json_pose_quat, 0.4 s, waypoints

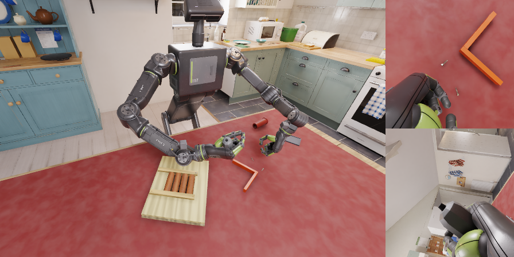R 559 -94 295, -17 83 54, 96 26 -10, 0, tips 16 49 120, 17 60 122, 6 43 78, -10 38 74, -22 35 71. L 474 150 75, -72 -39 -57, -65 10 75, 2, tips 18 -34 106, 18 -60 108, 7 -43 74, -10 -40 66, -22 -39 59. Base. Camera 946 -477 681, -72 37 -58, 43 90 3
{"right": {"position": [0.559, -0.094, 0.295], "rotation": [0.711, -0.325, -0.355, -0.513], "gripper": 0.000, "thumb": [0.016, 0.049, 0.120], "index": [0.017, 0.060, 0.122], "middle": [0.006, 0.043, 0.078], "ring": [-0.010, 0.038, 0.074], "little": [-0.022, 0.035, 0.071]}, "left": {"position": [0.474, 0.150, 0.075], "rotation": [0.437, 0.655, -0.598, -0.149], "gripper": 0.002, "thumb": [0.018, -0.034, 0.106], "index": [0.018, -0.060, 0.108], "middle": [0.007, -0.043, 0.074], "ring": [-0.010, -0.040, 0.066], "little": [-0.022, -0.039, 0.059]}, "base": [0.000, 0.000, 0.000]}

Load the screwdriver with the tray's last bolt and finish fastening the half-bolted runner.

{"right": {"position": [0.559, -0.093, 0.297], "rotation": [0.712, -0.325, -0.353, -0.513], "thumb": [0.017, 0.055, 0.117], "index": [0.017, 0.057, 0.121], "middle": [0.006, 0.042, 0.073], "ring": [-0.010, 0.040, 0.066], "little": [-0.021, 0.039, 0.060]}, "left": {"position": [0.450, 0.238, 0.067], "rotation": [0.318, 0.816, -0.469, -0.114], "index": [0.018, -0.061, 0.107], "ring": [-0.010, -0.041, 0.066]}}
